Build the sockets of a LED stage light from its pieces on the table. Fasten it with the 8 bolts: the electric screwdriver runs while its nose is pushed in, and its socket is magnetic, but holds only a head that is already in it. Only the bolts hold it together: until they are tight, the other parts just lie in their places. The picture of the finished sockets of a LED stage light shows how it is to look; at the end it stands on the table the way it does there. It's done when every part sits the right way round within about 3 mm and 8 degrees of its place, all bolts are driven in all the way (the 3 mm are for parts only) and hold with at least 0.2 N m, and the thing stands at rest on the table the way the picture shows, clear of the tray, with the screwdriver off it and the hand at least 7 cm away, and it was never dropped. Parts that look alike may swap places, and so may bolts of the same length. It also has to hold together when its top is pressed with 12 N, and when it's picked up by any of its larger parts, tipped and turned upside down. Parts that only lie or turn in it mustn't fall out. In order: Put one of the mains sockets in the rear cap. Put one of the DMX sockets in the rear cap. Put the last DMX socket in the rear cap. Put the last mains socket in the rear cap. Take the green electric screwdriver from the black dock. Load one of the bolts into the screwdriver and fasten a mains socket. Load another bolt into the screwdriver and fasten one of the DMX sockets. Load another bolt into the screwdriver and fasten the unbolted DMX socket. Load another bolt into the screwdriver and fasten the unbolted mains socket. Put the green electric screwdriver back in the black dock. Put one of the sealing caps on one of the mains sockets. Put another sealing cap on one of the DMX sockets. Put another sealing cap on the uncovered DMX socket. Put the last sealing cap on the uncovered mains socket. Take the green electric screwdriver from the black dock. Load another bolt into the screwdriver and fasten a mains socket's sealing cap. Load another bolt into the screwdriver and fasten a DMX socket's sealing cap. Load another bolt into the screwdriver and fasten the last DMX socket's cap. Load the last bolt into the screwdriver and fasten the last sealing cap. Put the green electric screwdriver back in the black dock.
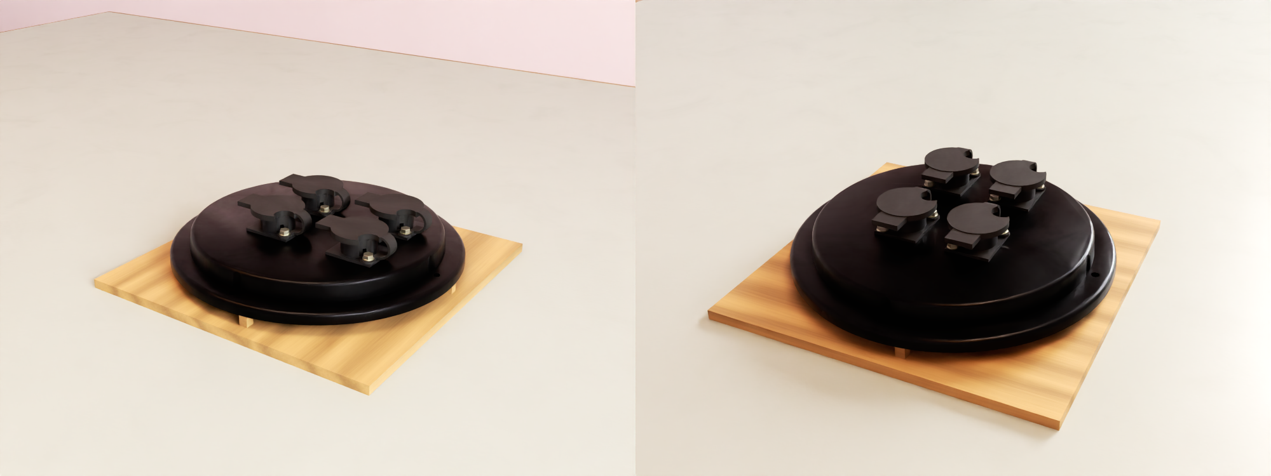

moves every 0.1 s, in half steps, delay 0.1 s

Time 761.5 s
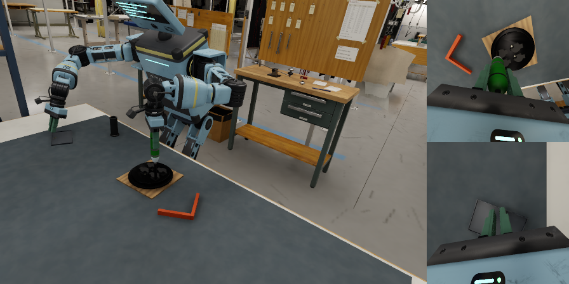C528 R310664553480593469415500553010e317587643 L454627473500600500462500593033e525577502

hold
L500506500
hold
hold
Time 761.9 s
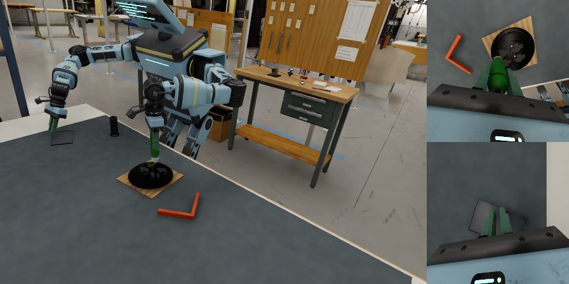C528 R310664553480593469415500553010e317587643 L454627473501600500462500592033e525577502

hold
hold
hold
hold
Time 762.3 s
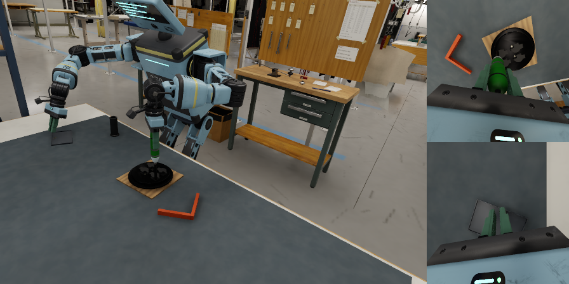C528 R310664553480593469415500553010e317587643 L454627473501600500462500593033e525577502

hold
hold
hold
hold
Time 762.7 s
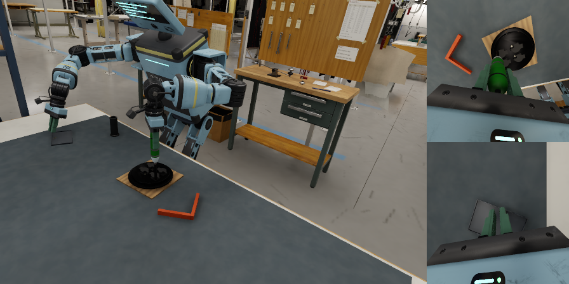C528 R310664553480593469415500553010e317587643 L454627473501600500462500593033e525577502

hold
hold
hold
hold
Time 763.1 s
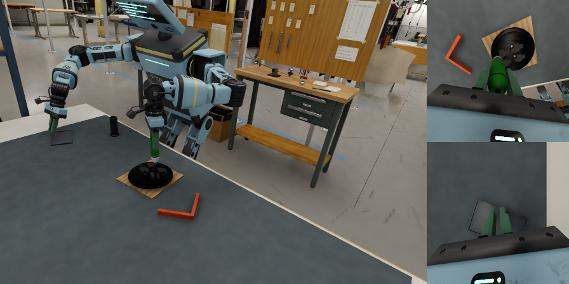C528 R310664553480593469415500553010e317587643 L454627473501600500462500593033e525577502

L500504500
L501500499
hold
L501508501
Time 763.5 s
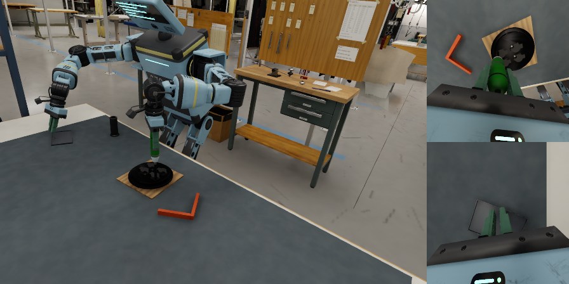C528 R310664553480593469415500553010e317587643 L454626473501600500462500593033e525577502

L501512501
hold
hold
hold
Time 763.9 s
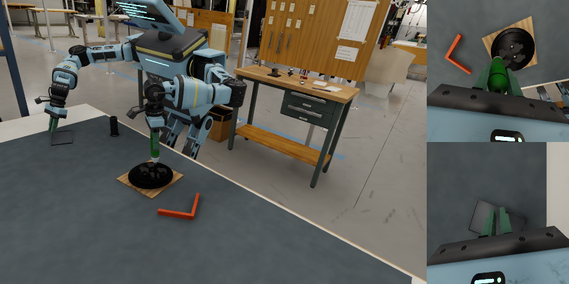C528 R310664553480593469415500553010e317587643 L454627473500600500462500592033e525577502

hold
hold
hold
hold
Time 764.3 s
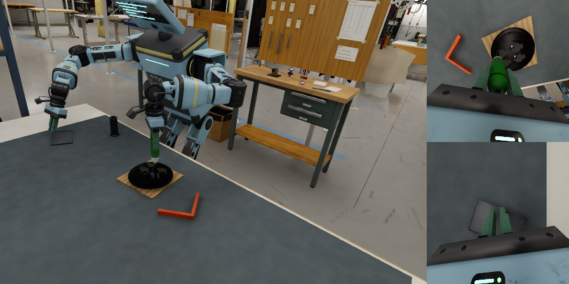C528 R310664553480593469415500553010e317587643 L454627473500600500462500593033e525577502

L501502499501496499500
L501498499501492499500
L501496499500494500500
L500494500500496500500
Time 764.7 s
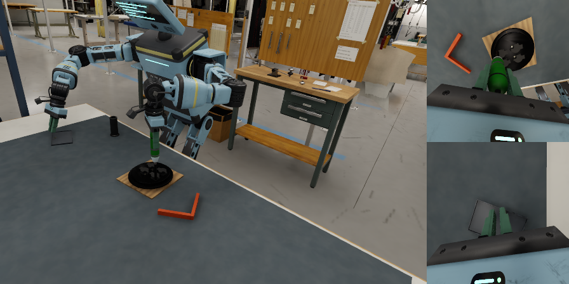C528 R310664553480593469415500553010e317587643 L454626473500600500459500591033e525577502

L500494500500496500500
L500492500
L501490499499498499500
hold
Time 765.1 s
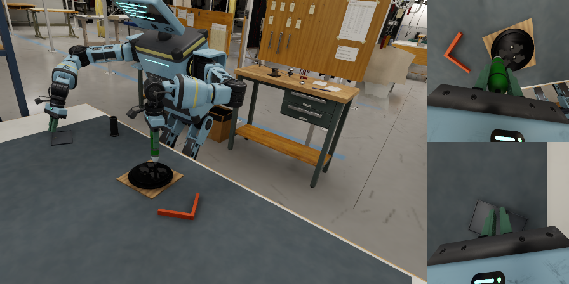C528 R310664553480593469415500553010e317587643 L454625472501600500457500590033e525577502

L500498500
hold
hold
hold
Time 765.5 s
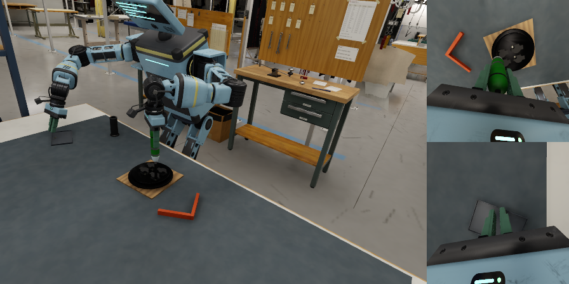C528 R310664553480593469415500553010e317587643 L454625472501600500457500590033e525577502

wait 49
R500500500500500500513
R500502500501504499500 L499492501
R500502503503508494500 L499480501
R502506504508516488500 L498466509
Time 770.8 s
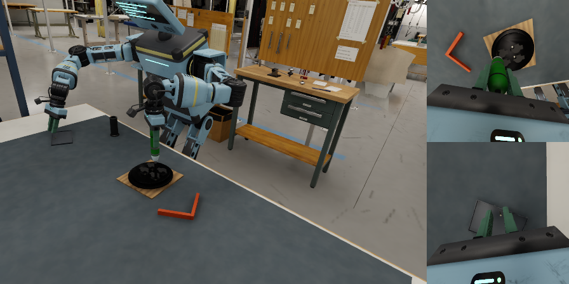C528 R310665553481594470417501555023e317587642 L454624472501600500457500590033e524576502

R503508506512526481500 L494456516e499480499
R504512504516538477500e508504467 L490448529501502501500
R503514508522546476500 L486442544501504501500
R505512507522544479500 L480440560500504500500
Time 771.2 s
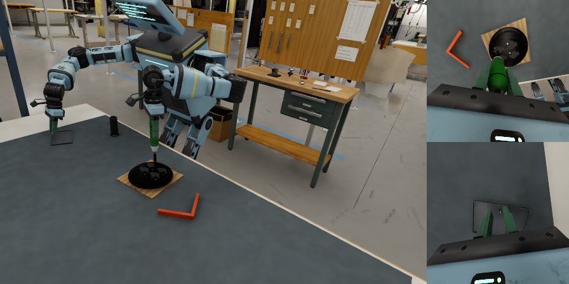C528 R310666554491599486435505576023e318588636 L452612479500600500458500591033e524571502

R506524508520540481500 L476452573501504499500
R503518503515530487500 L475456572500506500500
R503516503512520492500 L479464565
R500514503507510495500 L487474550501504499500
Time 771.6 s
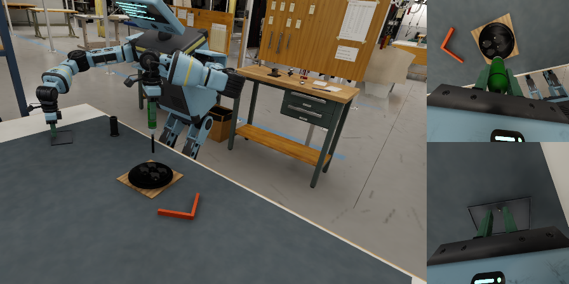C528 R311671555500600500456500590023e321591628 L447603494501600500461500592033e521568502

R500512500501504499500 L492482533
R500508500 L495490517
R500502500
hold
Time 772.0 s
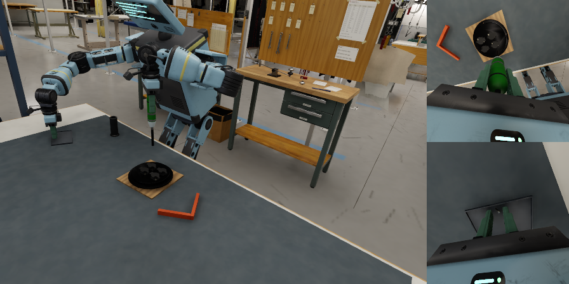C528 R311673556500600500457500590023e322592628 L446601499501600500462500593033e520567501

L500498500
hold
R500500500
R500506500
R500510500
R500512497
R498510496
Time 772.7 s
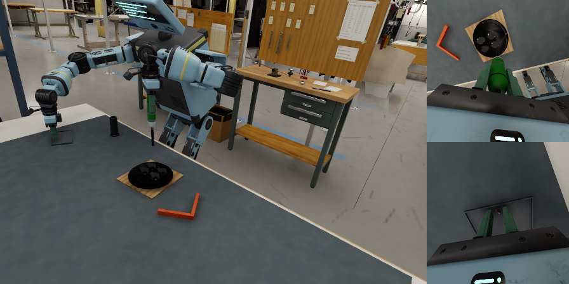C528 R311674555500600500457500590023e322593627 L446601498501600500462500593033e520567501

R500508497
R500500500
hold
hold
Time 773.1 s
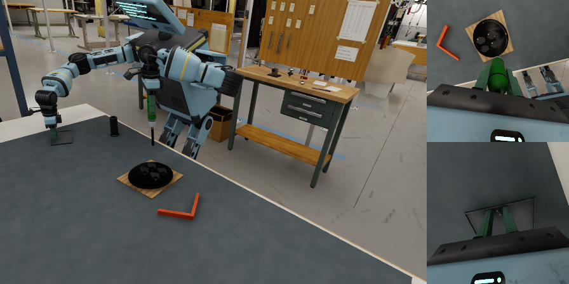C528 R311675555500600500457500590023e322594627 L446601499501600500462500593033e520567501

hold
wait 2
R500500503500500500477
hold
R500500500
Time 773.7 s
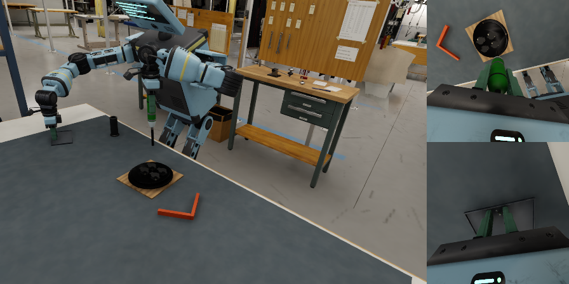C528 R311675555500600500457500590010e322594627 L446601498501600500462500593033e520567501

hold
hold
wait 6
R500498500
R501496501
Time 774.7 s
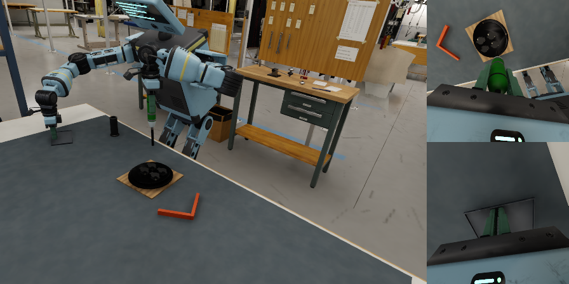C528 R311675555500600500457500590005e322594627 L446601498501600500462500593033e520567501

R504492504
R506492505
R510492507
R512496508
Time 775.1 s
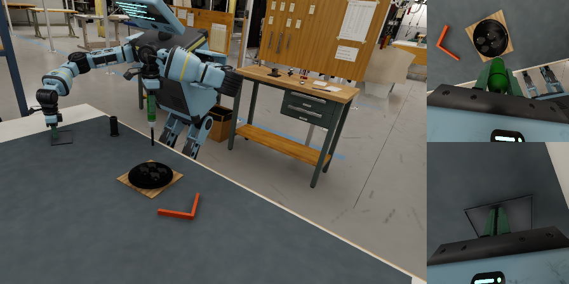C528 R312673556500600500457500590005e322593629 L446601498501600500462500593033e520567501

R512500508
R509504508
R510506507
R507508504
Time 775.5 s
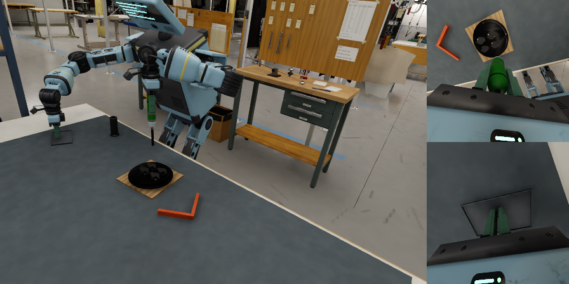C528 R315674558500600500457500590005e321593630 L446601498501600500462500593033e520567501

R504506501
R503504500500500500517
hold
R500502500
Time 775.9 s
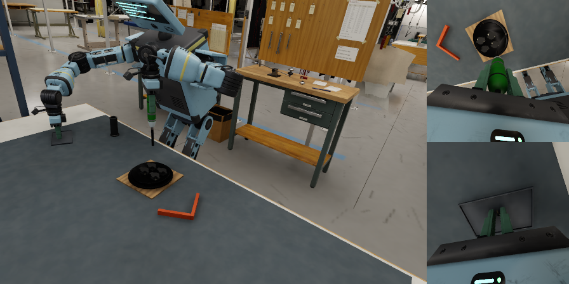C528 R315675558500600500457500590022e321593630 L446601498501600500462500593033e520567501

hold
hold
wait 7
R499494501
R499488501
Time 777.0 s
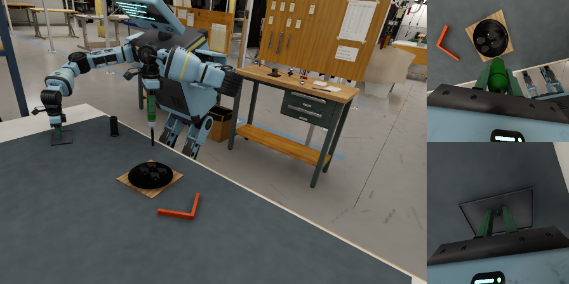C528 R315674558500600500457500590022e321593630 L446601498501600500462500593033e520567501

R500480503
R501474501
R500468500
R500466500
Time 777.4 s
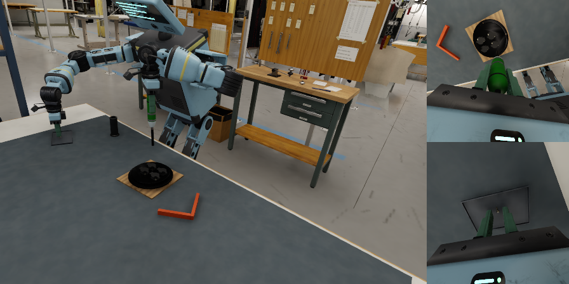C528 R315669558500600500457500590022e320591632 L446601498501600500462500593033e520567501

R500470500
R501476501
R500484500
hold
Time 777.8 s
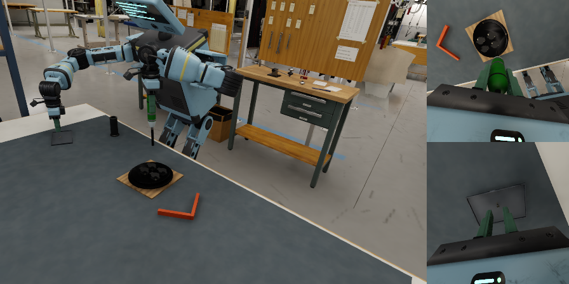C528 R315663558500600500457500590022e319588633 L446601498501600500462500593033e520567501

hold
hold
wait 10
R500502500500498500489 L497498503
R499510499500494500500 L490498508
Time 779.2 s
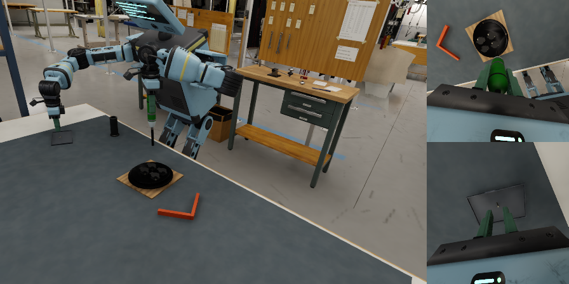C528 R315663558500600500457500590021e319588633 L446601499501600500462500593033e519567501

R496518499500490500500 L480498516
R494526497500488500500e504504490 L470498527
R493530496500488500500 L456498539
R493532493500486500500 L444498546
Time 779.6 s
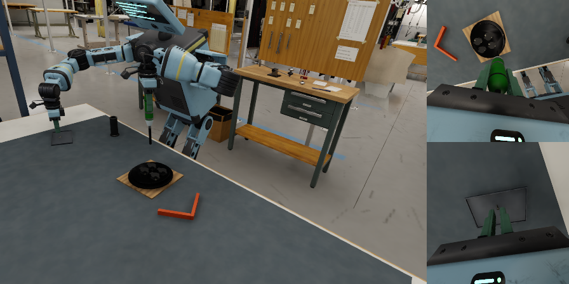C528 R314668558500600501450500587011e320590630 L441601503501600500462500593033e513566500

R494530495500488500500 L436500552
R497524497 L433500555
R500516500499496501500 L432498557e425486499
R500510500e501504499 L429500560
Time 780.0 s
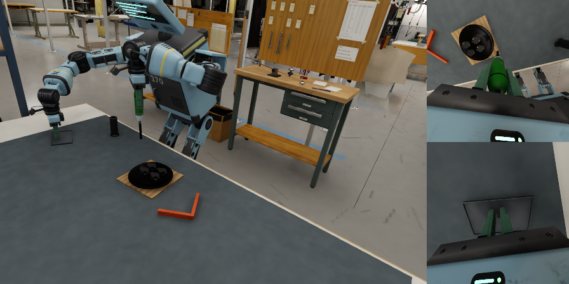C528 R313674557500600501444500583011e321594629 L426601515502600500462500593033e497564499

R501504501500500500500 L430502558
L437502548
L452518538
L463510529
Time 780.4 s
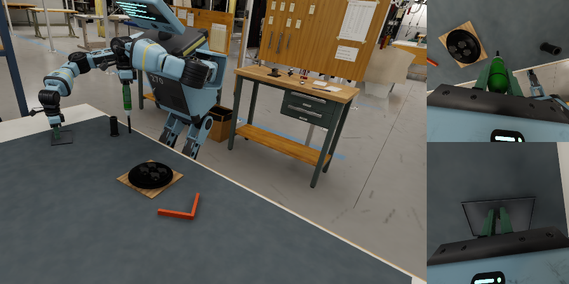C528 R314675557500600500444500583011e322593629 L412603527502600500462500593033e481562501

L475508521
L489508512
L496506504
hold
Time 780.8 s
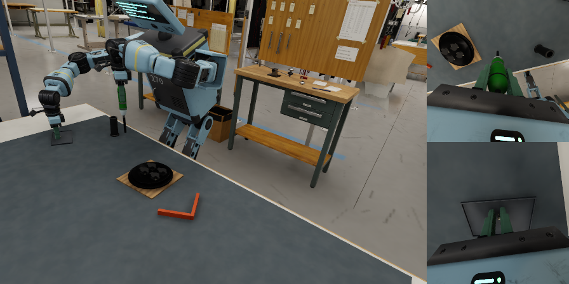C528 R314675557500600500444500583011e322593629 L408605530501600500462500593033e477563502

hold
hold
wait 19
R500502500500500500488
hold
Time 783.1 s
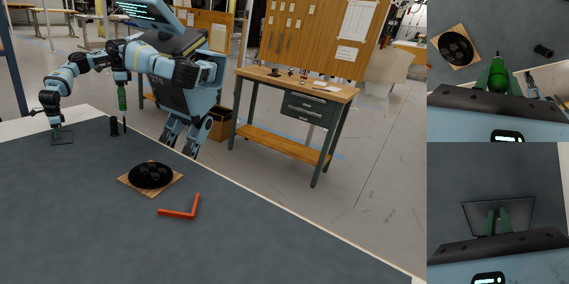C528 R314675557500600500444500583009e322593629 L408605530501600500462500593033e477563502

hold
hold
R500498500
R500492500
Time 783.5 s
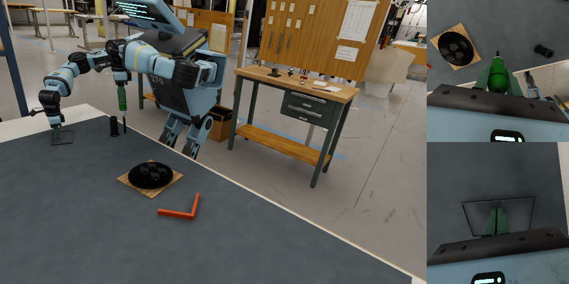C528 R314675557500600500444500583001e322593629 L408605530501600500462500593033e477563502

R503484500500502497500
R511476497498504496500
R524472492495508490500
R543472485494514483500
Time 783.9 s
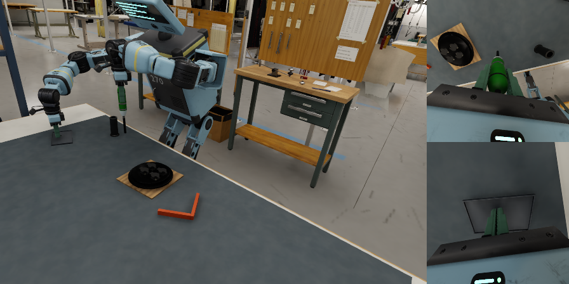C528 R315671556503600499445502584001e321592630 L408605530501600500462500593033e477563502

R563474482493518475500
R580478478491524465500
R592482479491528459500e498512511
R601484478492530458500
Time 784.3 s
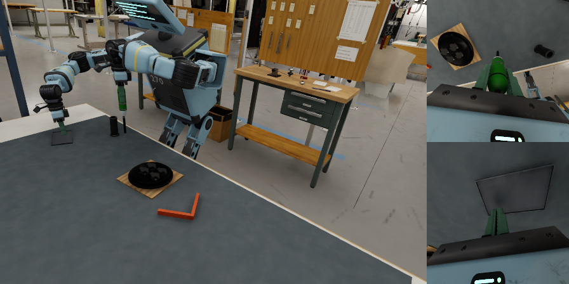C528 R330666552523597491462517591001e320593632 L408605530501600500462500593033e477563502

R605486477494528456500
R604490476495528455500
R602490474496528453500
R601488470501526452500e514536497
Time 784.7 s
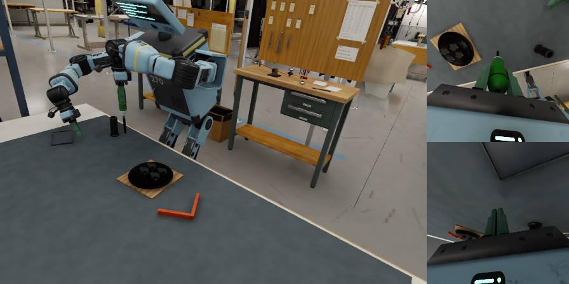C528 R353663547550584480491529595001e322601633 L408605530501600500462500593033e477563502

R598486470502522450500
R594482472503522452500
R594480475505520450500
R594478475505518450500
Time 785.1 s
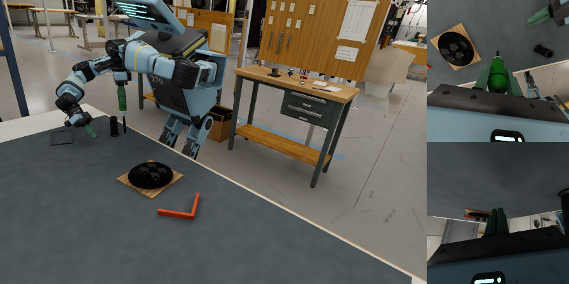C528 R375659540573561470518524595001e326610631 L408605530501600500462500593033e477563502

R592480476506516452500e531546490
R591480478509512454500
R584482479508510459500
R574484481507508466500
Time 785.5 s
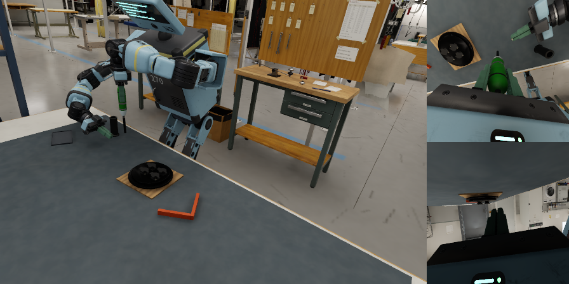C528 R395655535587534465535509593001e334621628 L408605530501600500462500593033e477563502

R559484483505504477500
R543488488502502486500
R529490492501502493500
R517494494
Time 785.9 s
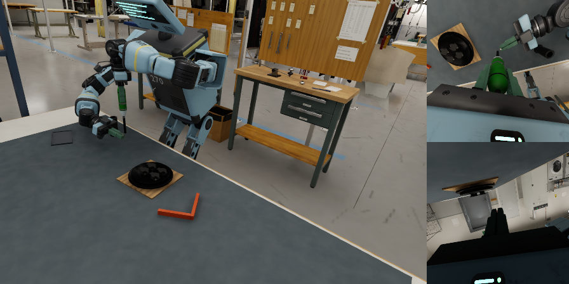C528 R407652532590521462538500592001e339625626 L408605530501600500462500593033e477563502

R507496495
R501498499
hold
hold
